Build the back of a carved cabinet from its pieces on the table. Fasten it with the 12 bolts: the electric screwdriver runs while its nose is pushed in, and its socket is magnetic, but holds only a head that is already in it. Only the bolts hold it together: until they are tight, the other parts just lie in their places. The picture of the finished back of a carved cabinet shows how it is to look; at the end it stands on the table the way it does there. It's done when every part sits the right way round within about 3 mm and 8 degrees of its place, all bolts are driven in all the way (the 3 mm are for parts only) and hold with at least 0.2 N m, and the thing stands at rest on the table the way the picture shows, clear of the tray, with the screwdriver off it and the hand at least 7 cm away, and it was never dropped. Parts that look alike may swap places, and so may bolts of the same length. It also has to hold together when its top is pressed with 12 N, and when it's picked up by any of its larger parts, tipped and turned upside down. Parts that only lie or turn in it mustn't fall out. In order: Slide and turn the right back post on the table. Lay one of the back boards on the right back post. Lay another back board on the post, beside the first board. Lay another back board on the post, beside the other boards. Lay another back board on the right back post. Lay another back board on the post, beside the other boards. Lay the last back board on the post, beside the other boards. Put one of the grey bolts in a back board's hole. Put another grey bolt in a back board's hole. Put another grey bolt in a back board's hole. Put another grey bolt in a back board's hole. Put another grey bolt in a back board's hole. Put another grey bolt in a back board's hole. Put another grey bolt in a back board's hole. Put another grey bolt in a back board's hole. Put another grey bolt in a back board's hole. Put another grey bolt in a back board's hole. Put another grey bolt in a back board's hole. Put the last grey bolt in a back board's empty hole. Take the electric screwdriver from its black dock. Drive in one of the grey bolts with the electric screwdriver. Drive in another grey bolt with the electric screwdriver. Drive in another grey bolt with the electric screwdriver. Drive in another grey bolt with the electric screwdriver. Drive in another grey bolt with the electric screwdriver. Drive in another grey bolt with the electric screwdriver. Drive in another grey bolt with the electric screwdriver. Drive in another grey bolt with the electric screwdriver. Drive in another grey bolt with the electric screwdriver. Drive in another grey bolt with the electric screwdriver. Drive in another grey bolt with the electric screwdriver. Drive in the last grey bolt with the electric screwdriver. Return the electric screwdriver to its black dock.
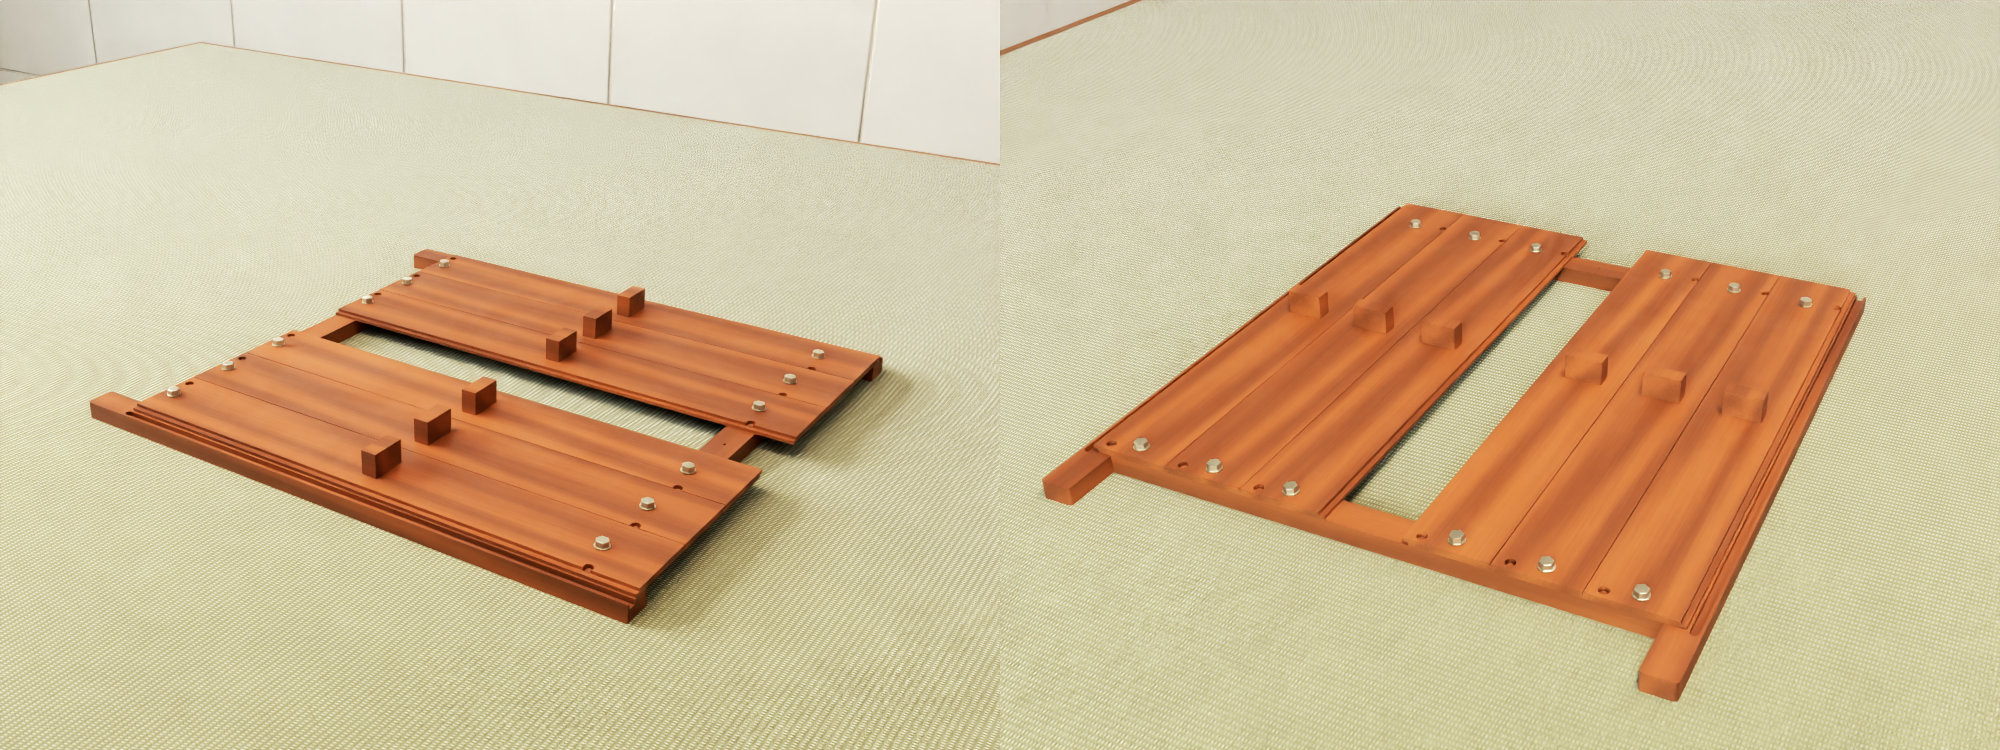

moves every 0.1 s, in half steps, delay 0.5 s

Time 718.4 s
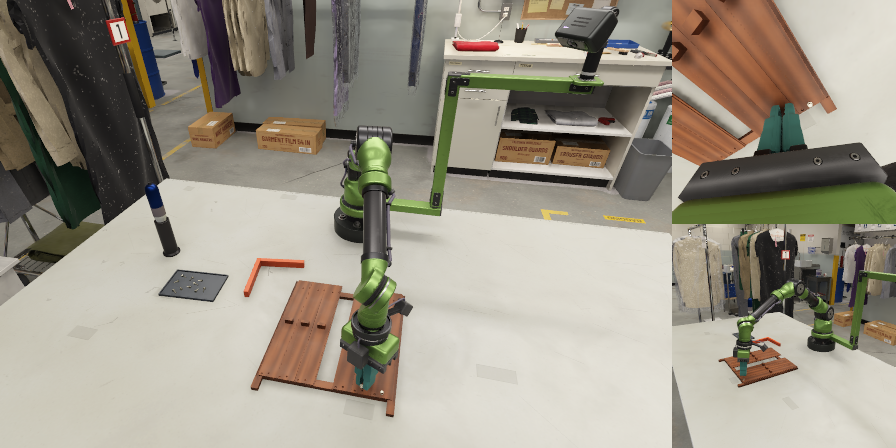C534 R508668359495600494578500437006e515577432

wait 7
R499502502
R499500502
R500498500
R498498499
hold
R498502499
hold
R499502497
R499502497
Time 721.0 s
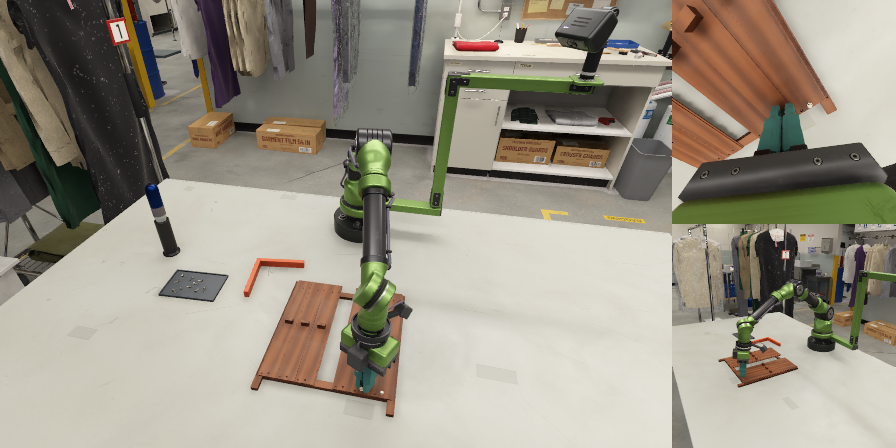C534 R508669358496600493578499437006e515578432

hold
hold
R500500500500500500518
hold
hold
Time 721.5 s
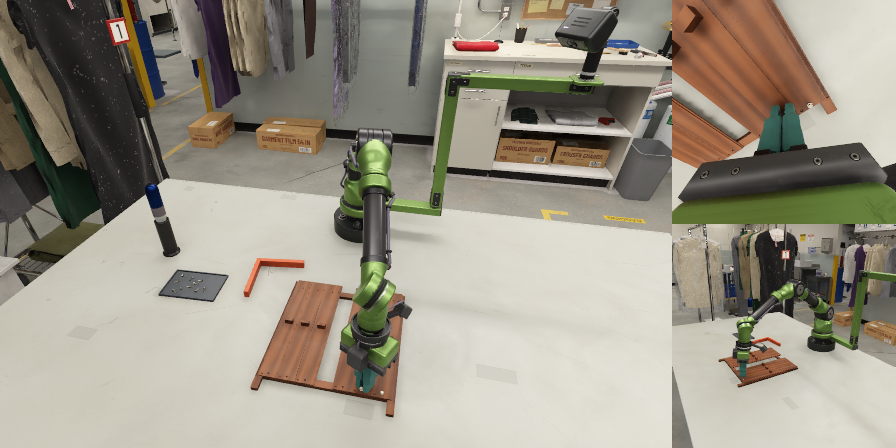C534 R508669358496600493577499437006e515578432

hold
hold
hold
hold
hold
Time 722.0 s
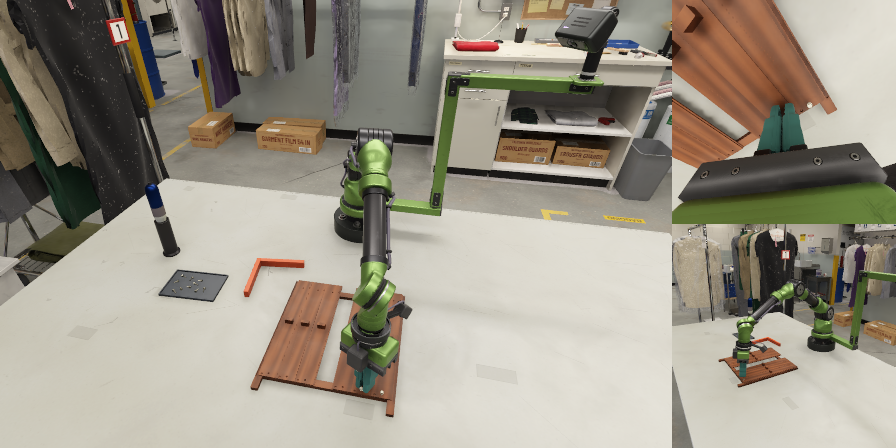C534 R508669358496600493577499437006e516578432

hold
hold
hold
hold
hold
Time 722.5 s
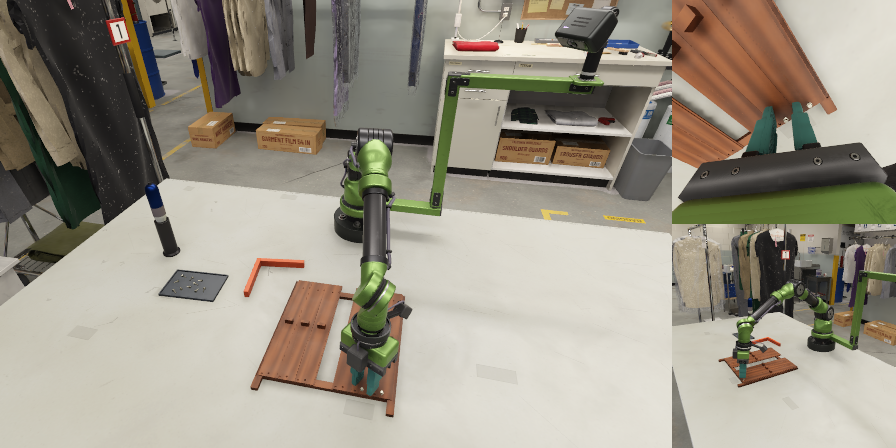C534 R508669358496600493577499437024e516578432

hold
hold
hold
hold
hold
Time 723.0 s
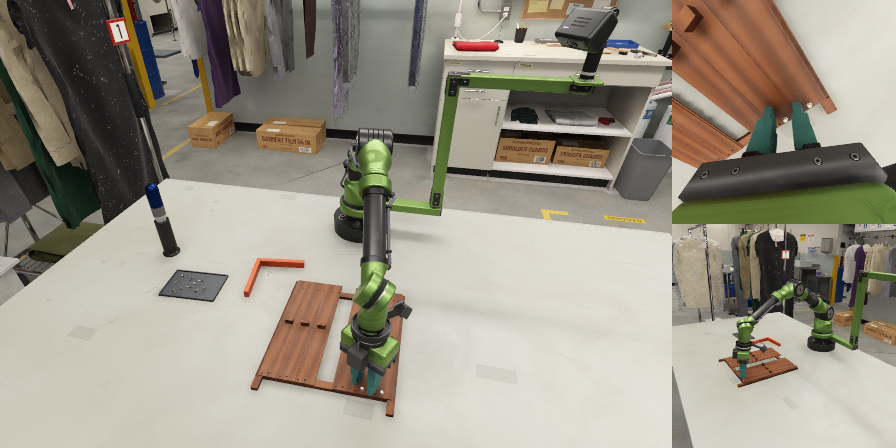C534 R508669358496600493577499437024e516578432

hold
hold
hold
hold
hold
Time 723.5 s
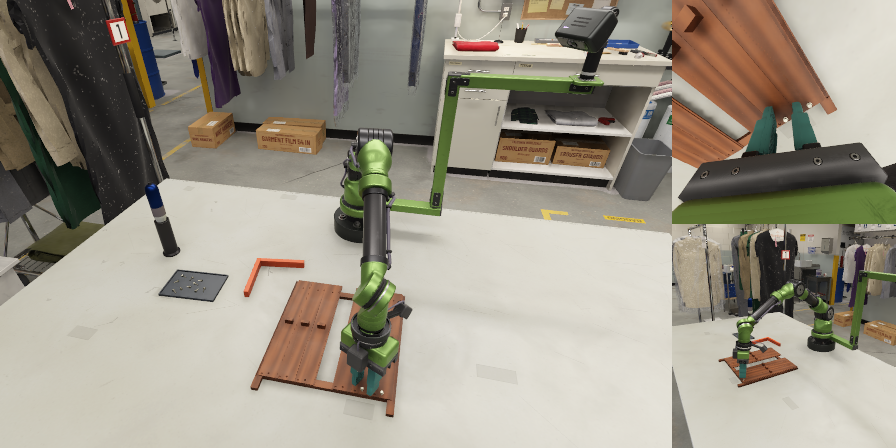C534 R508669358496600493577499437024e516578432

hold
hold
hold
hold
hold
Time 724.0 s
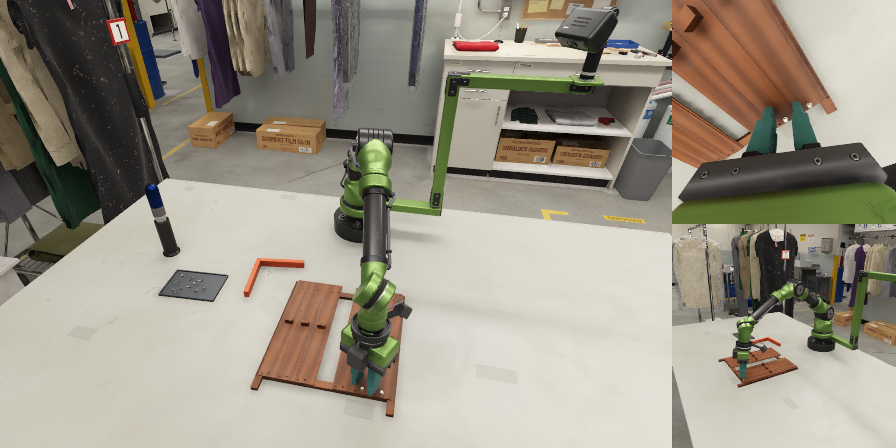C534 R508669358496600493577499437024e516578432

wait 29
R500496500
R497478501503502499500
R487464508503508497500
R461460527506524494500
R436468546510542489500
R420482555514556484500
R413492557513562479500
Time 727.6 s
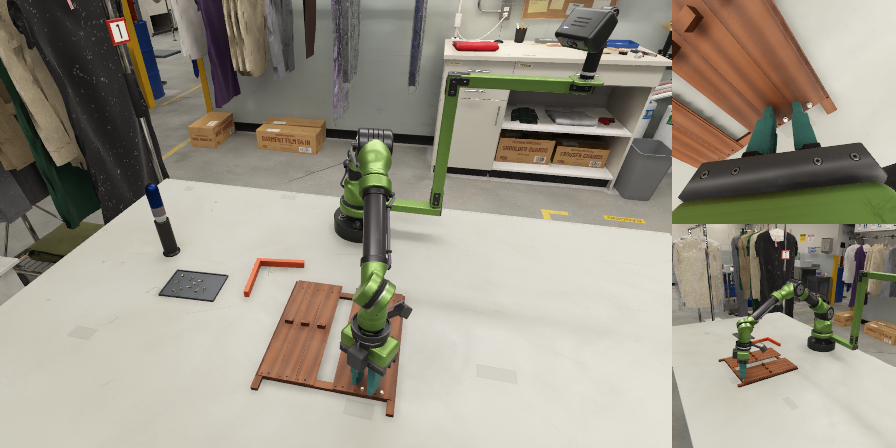C534 R508669358496600493577499437024e516578432

R411494560512564477500
R411494562508566475500
R413496561507566475500
R412496559502566475500
R411496560500568475500
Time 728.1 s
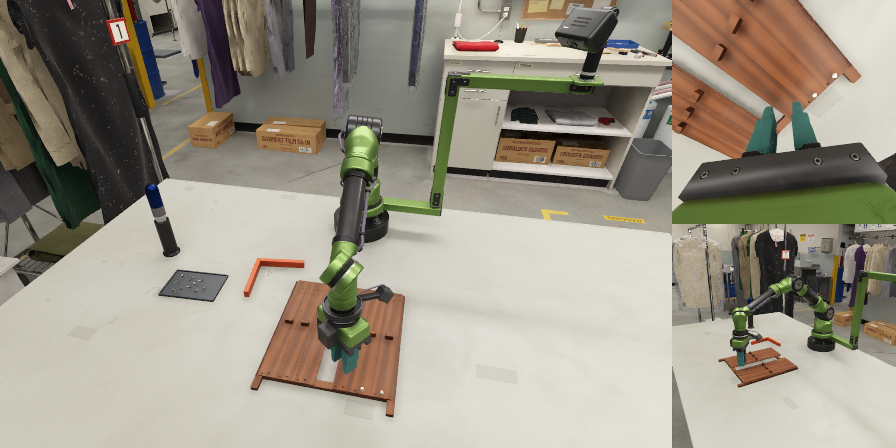C534 R496661367503600501557499418024e509573436

R413494563496570473500
R415494562492570474500
R415496562489570475500
R413498563486570478500
R410500564484572480500
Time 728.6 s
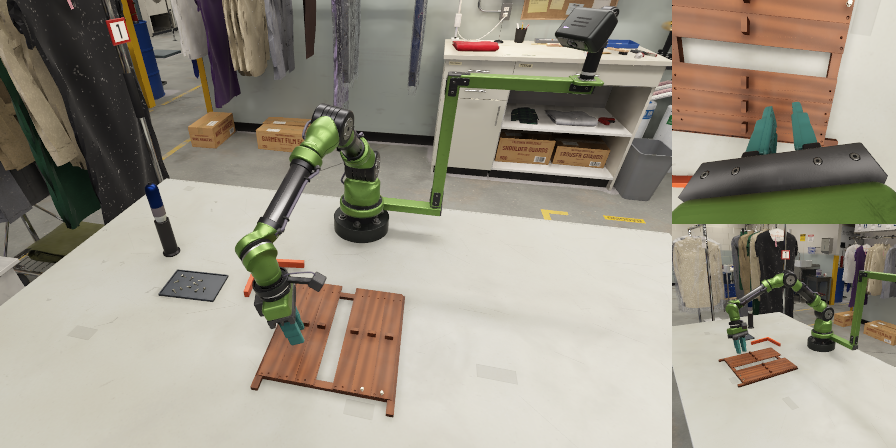C534 R472660383527596498500499400024e493569442

R410498564479572480500
R410496564478572484500e469492547
R409498568475572487500
R406500569474574491500
R405500573472574495500
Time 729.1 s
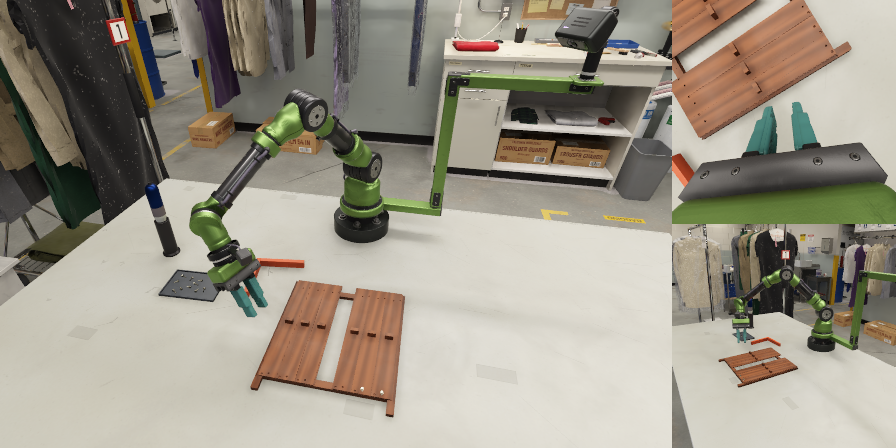C534 R449659399539587469439499421024e479565455

R407498574473574499500
R409500574473572504500
R414504572475566506500
R430514561481556506500
R449524544485540506500
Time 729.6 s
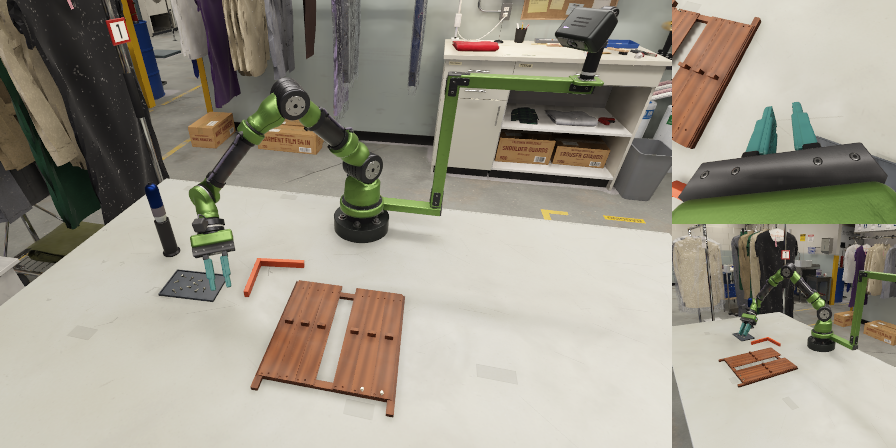C534 R425658417516571431403499477024e470563468

R471530522492522504500
R489526507497510501500
R498514499
hold
hold
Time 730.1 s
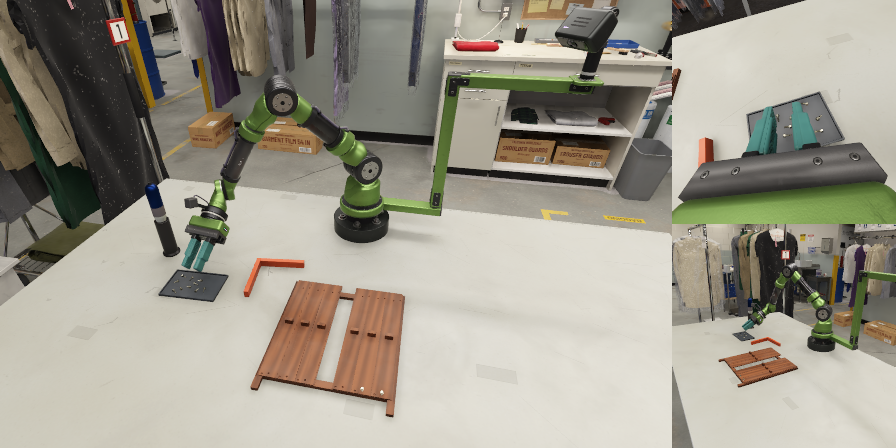C534 R402659436468553421407499538024e464564477

R500500500
hold
hold
hold
hold
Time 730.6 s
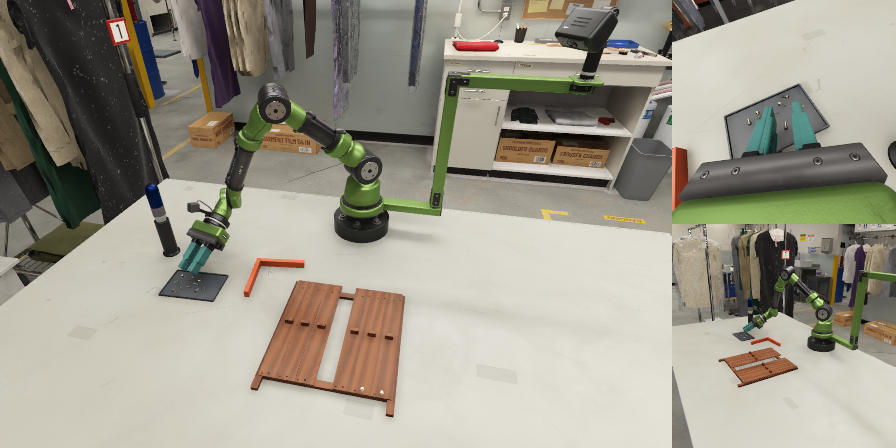C534 R399664439459549424412499547024e460568476

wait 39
R500500500500500500487
R501506498500498500500
R503514497500496500500
R503516497500496500500
R501512498
R500512500
R499510502
R500508500
R500508500500500500489
hold
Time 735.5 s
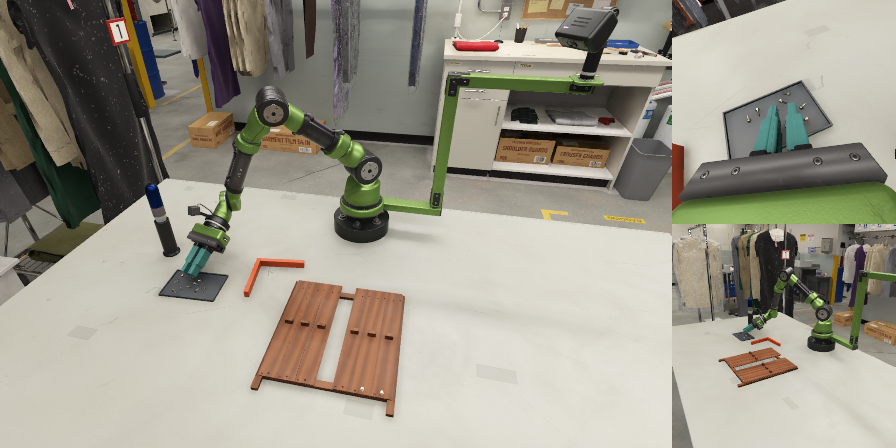C534 R399667438461550423411499545011e459570476

R502506501500500500500
hold
hold
hold
hold
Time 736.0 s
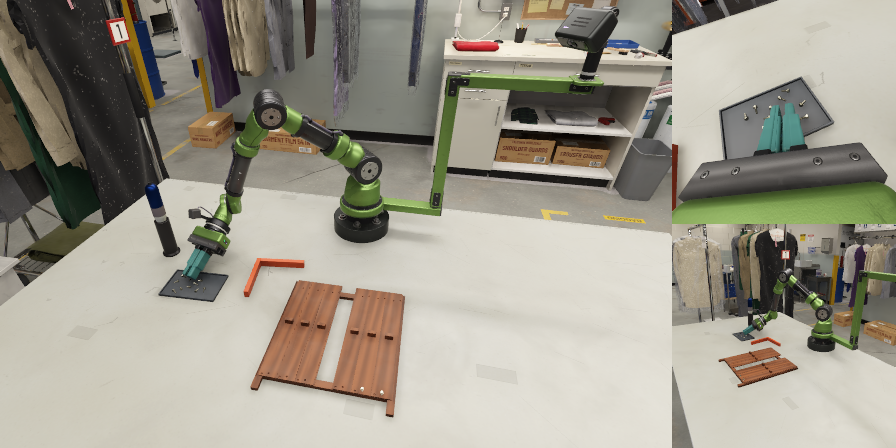C534 R399669438460549422411499545006e458572476

hold
Re499504489
hold
hold
hold
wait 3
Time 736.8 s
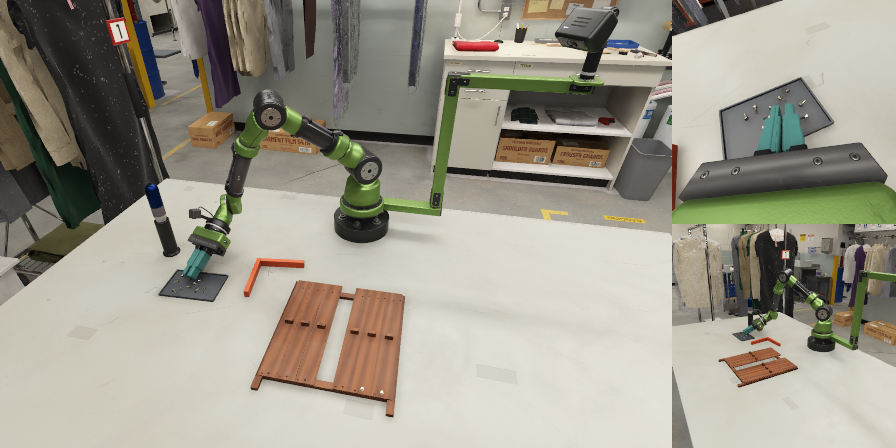C534 R399669438460548422411499545006e458572475

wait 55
R502502501
R503486499503498499500
R508468494503492499500
R530454474508476496500
R556452454516458495500
R574468439523440493500
R582488433527430495500
R586502428530426500500
R585502426530424504500
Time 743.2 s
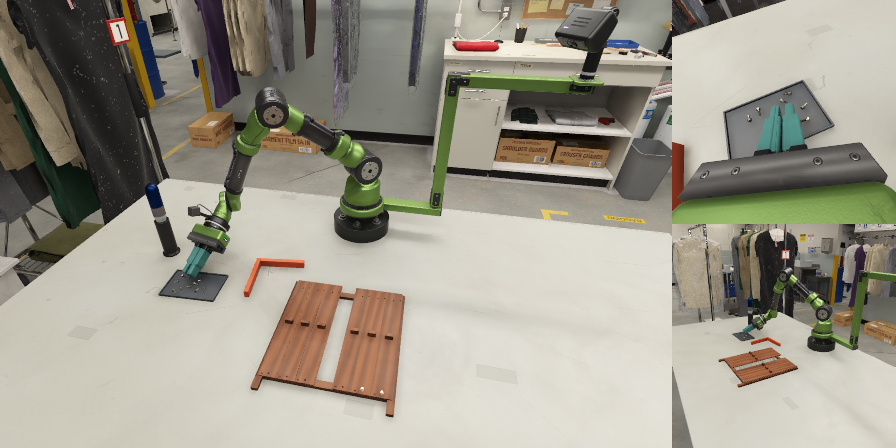C534 R400666438462550422410499543006e460570475

R584502427530424506500
R585502432528426510500
R588502435525426515500
R587500437523426519500
R584502440520426522500
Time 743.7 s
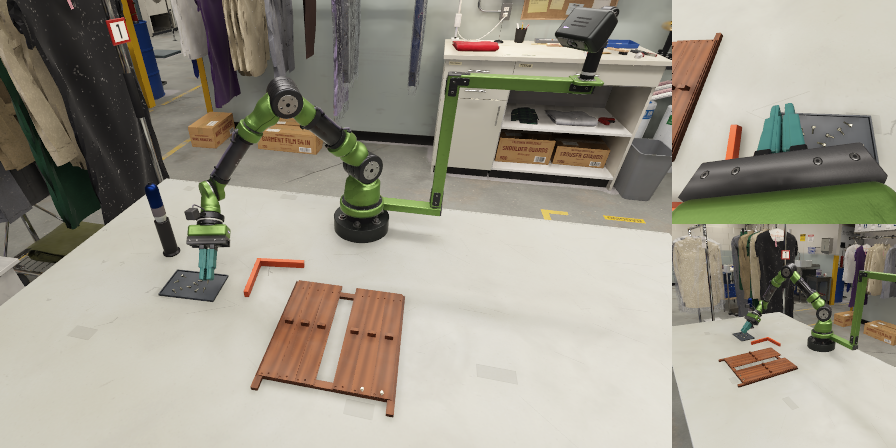C534 R419659422506567426400499491006e468564470

R580504439517426523500
R583504438514426526500
R583504436512428527500
R585506438507428528500
R585504438503428528500
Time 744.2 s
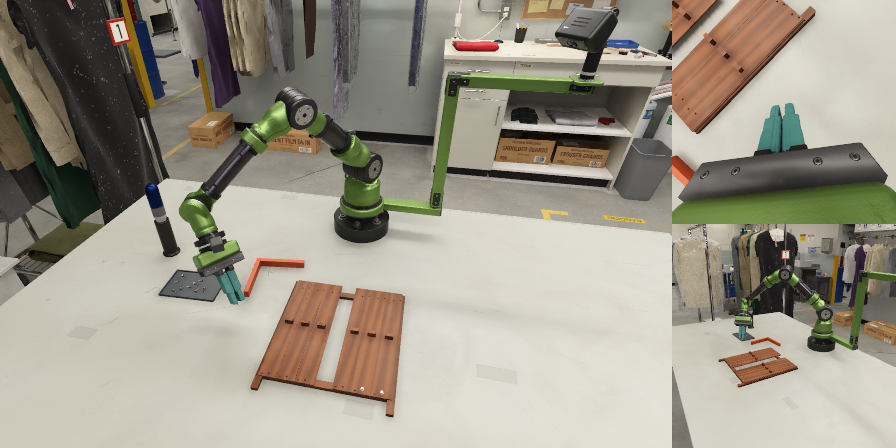C534 R441659404536585462429499429006e476566457

R585500438497430528500
R587498437495430528500
R585500438491432526500
R582504441490436524500
R572510451489446520500
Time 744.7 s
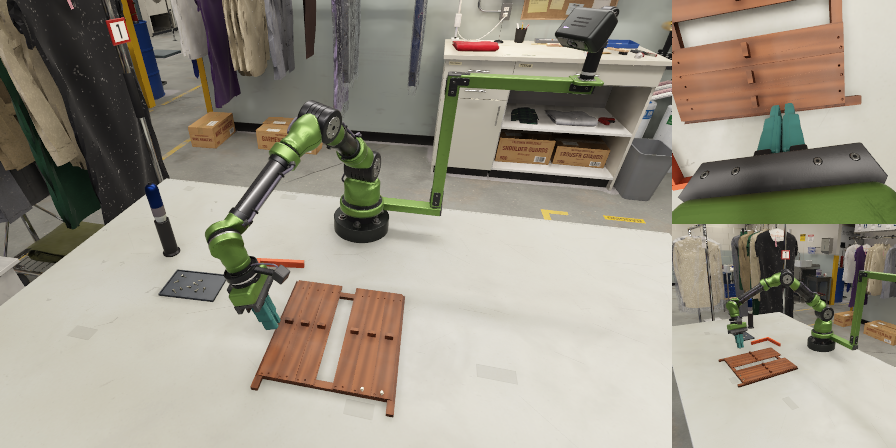C534 R463661388528596497490500401006e490569444

R558516461489456513500
R533524478493474508500
R513528492497490503500
R503520499
hold
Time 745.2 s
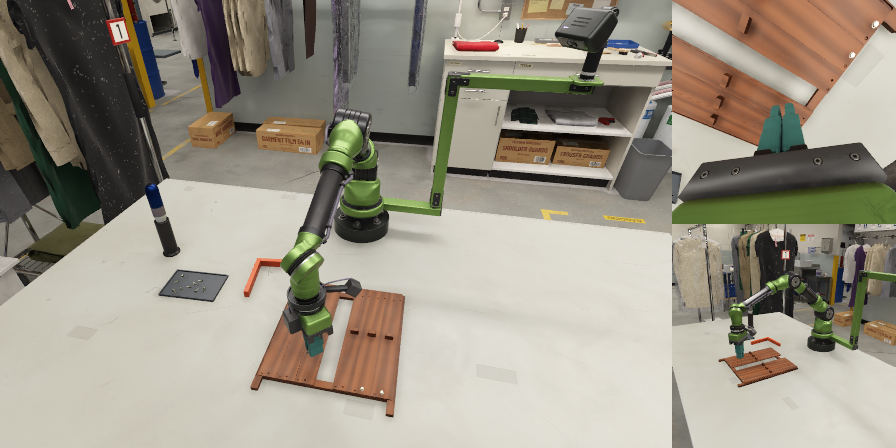C534 R486661371502600501551500414006e506571438

hold
R500500500500500500500
hold
R500500500
hold
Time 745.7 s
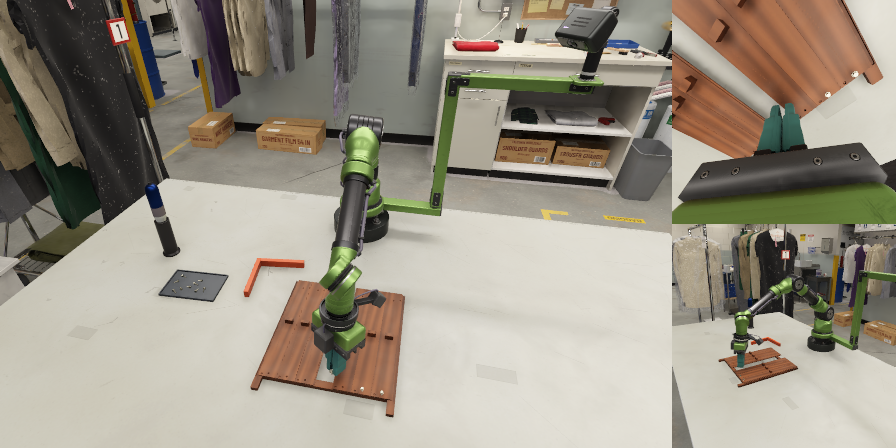C534 R494666366495600496568500427006e511573435

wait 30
R501500498
R510502489
R524506479
R529508478
R524508481
R513508487
R504508495
R500506500
hold
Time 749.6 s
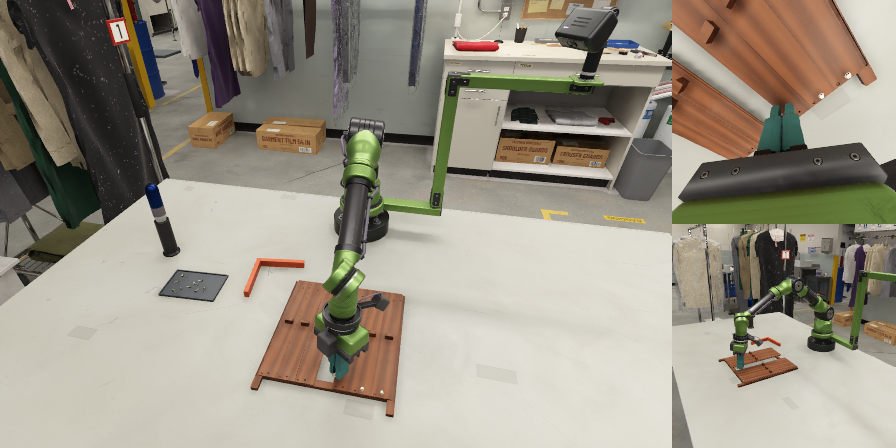C534 R497667363495600496568500427006e512575434

hold
hold
hold
hold
hold
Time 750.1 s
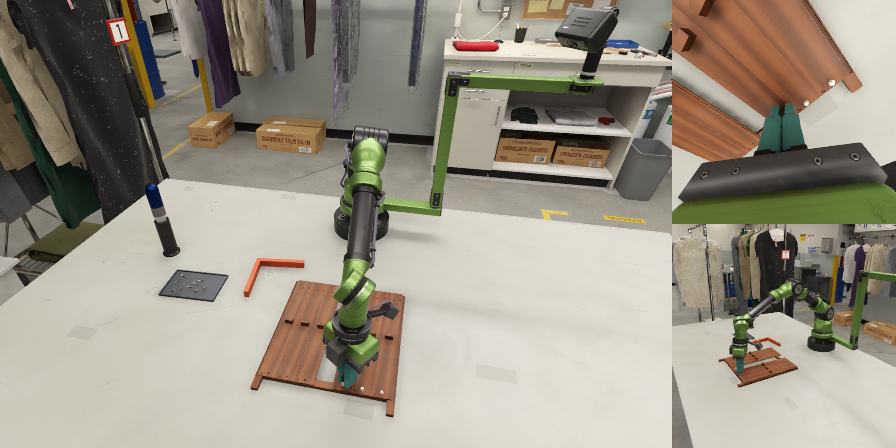C534 R500669360495600495568500427006e513577432

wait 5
R499502502
R499498502
hold
R498498499
R497500497
R498502499
R498502499
hold
R499502497
hold
R500502500
R500502500
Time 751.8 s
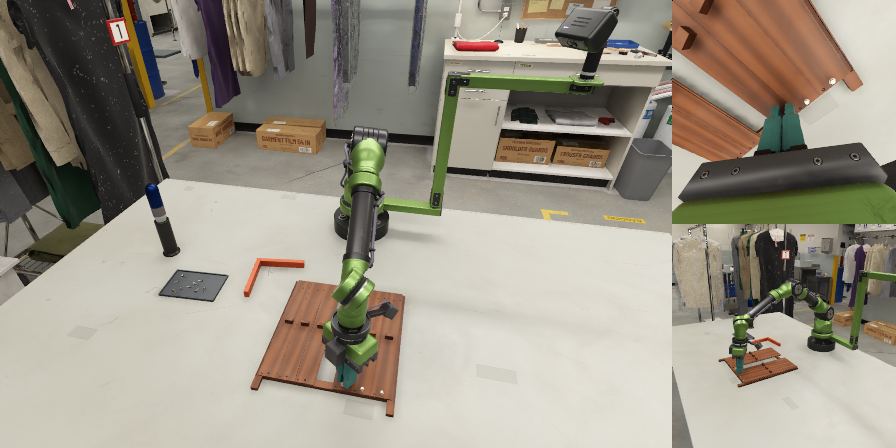C534 R499668360495600496568500427006e513577432

hold
hold
hold
hold
hold
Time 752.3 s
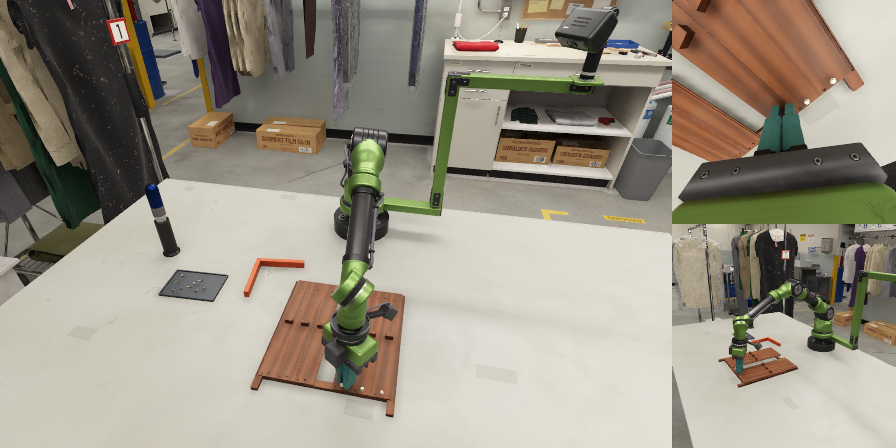C534 R499669360495600496568500427006e513578432

hold
hold
hold
hold
R500502500500498500518
hold
R499500502500500500500
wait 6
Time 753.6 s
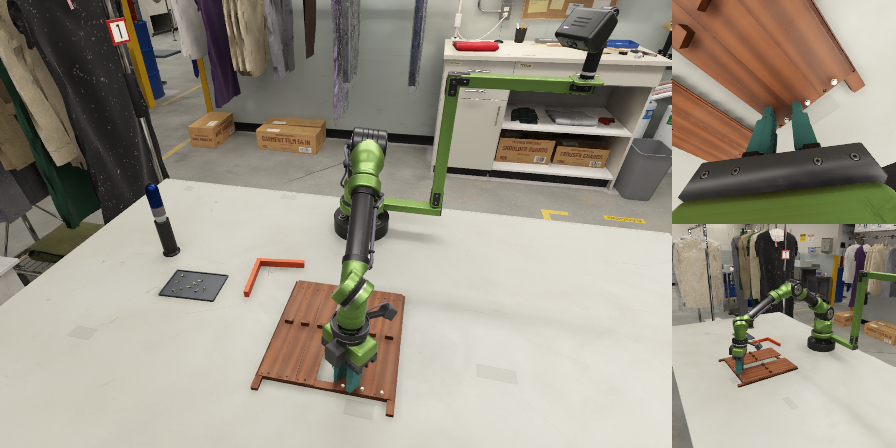C534 R499669360495600496569500427024e513578432

hold
hold
hold
hold
hold
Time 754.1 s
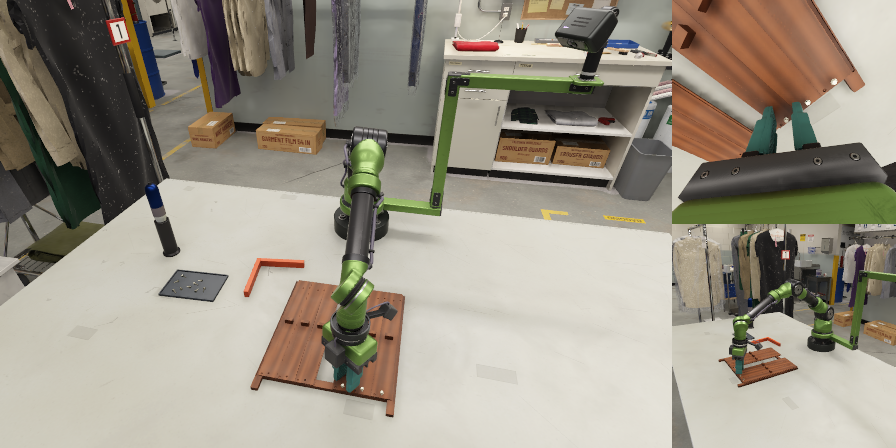C534 R499669360495600496569500427024e513578432

hold
hold
hold
hold
hold
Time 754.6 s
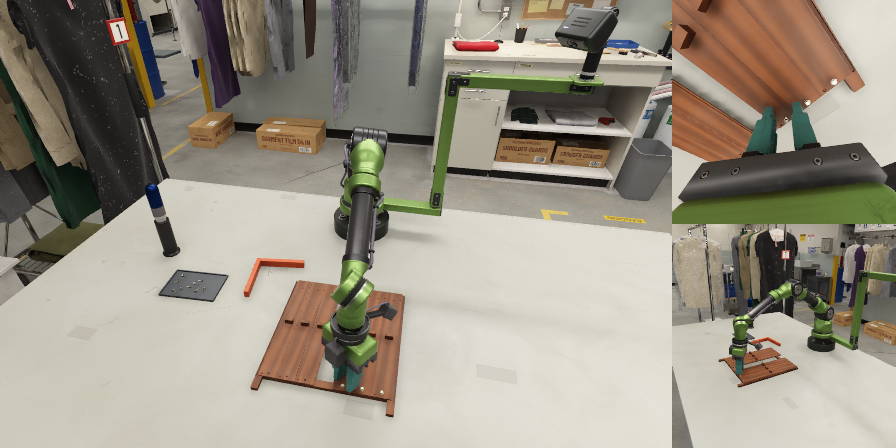C534 R499669360495600496569500427024e513578432

hold
hold
hold
hold
hold
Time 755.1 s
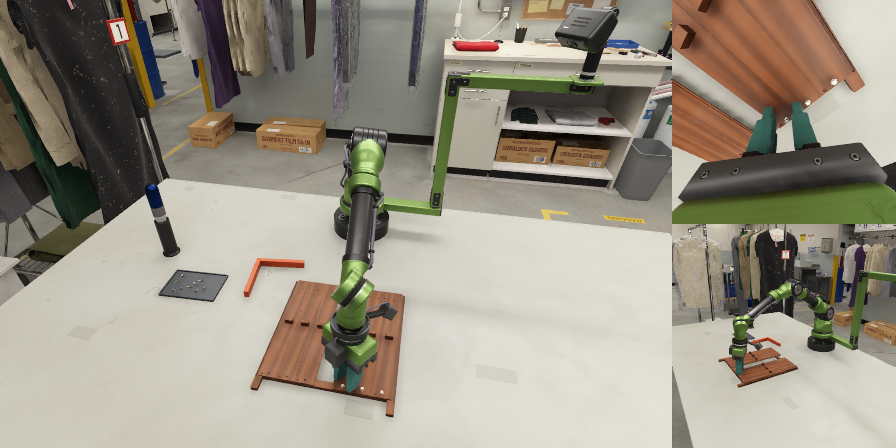C534 R499669360495600496569500427024e513578432

hold
hold
hold
hold
hold
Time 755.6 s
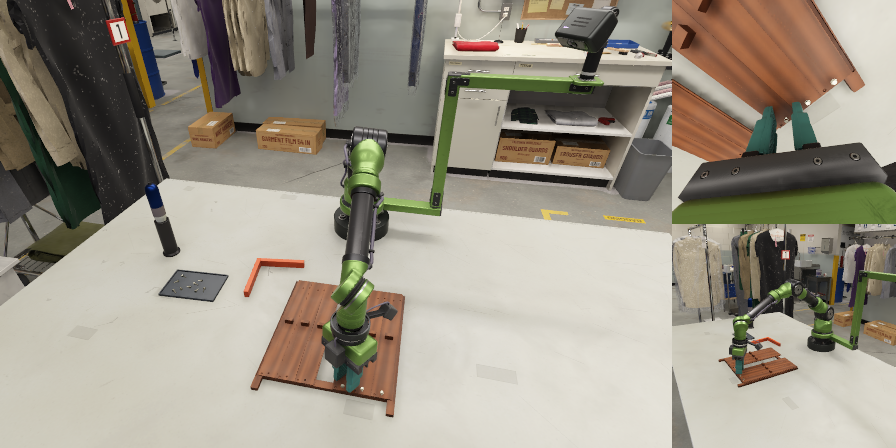C534 R499669360495600496569500427024e513578432

hold
hold
hold
hold
hold
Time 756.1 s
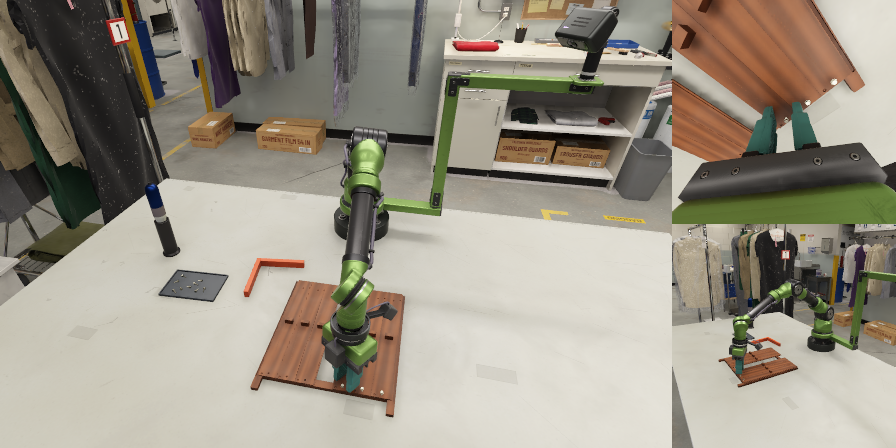C534 R499669360495600496569500427024e513578432

hold
hold
hold
hold
hold
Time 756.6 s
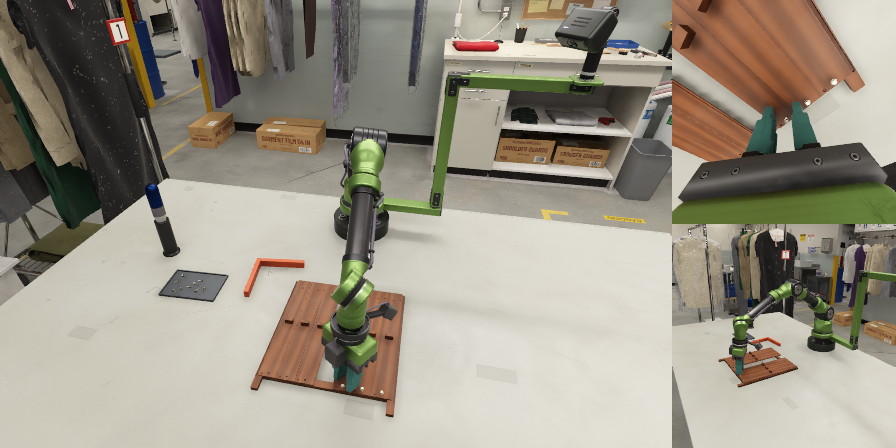C534 R499669360495600496569500427024e513578432

hold
hold
hold
hold
hold
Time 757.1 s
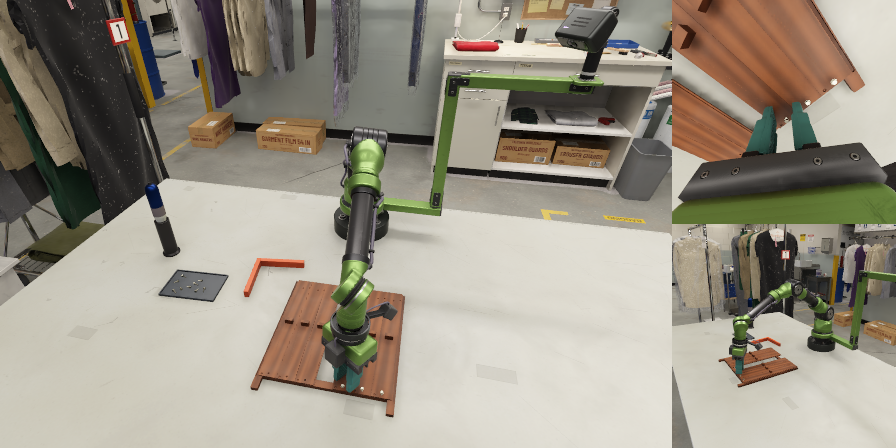C534 R499669360495600496569500427024e513578432

hold
hold
hold
hold
hold
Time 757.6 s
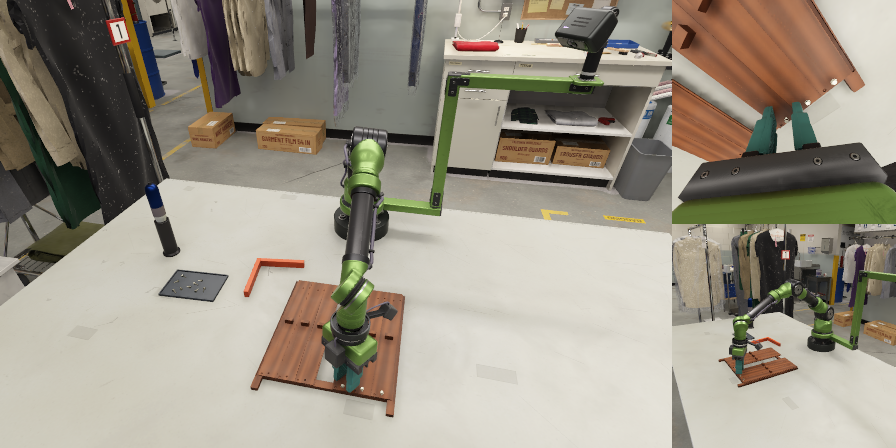C534 R499669360495600496569500427024e513578432

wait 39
R500498500
R499482502
R492466504500504500500
R471462517501520498500
R446468534503538497500
R426482549504554495500
R417494558503562492500
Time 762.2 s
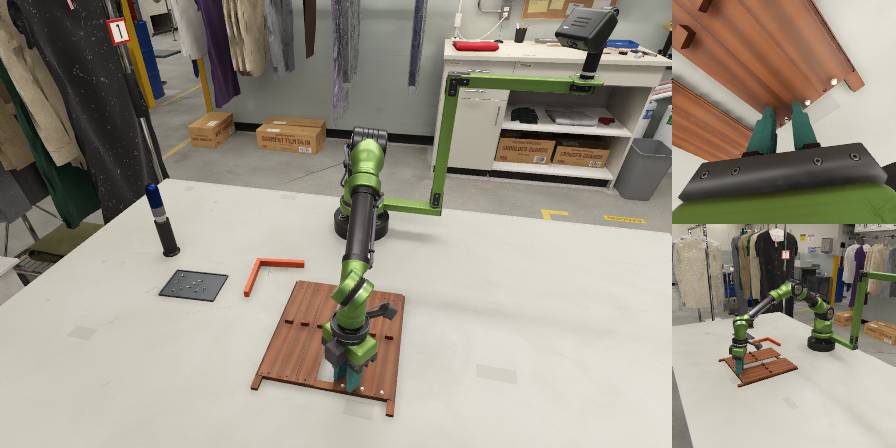C534 R499669360495600496569500427024e513578432

R413500561503566492500
R416500560503566492500
R416500560501568490500
R416498560501568492500
R416496560499568491500
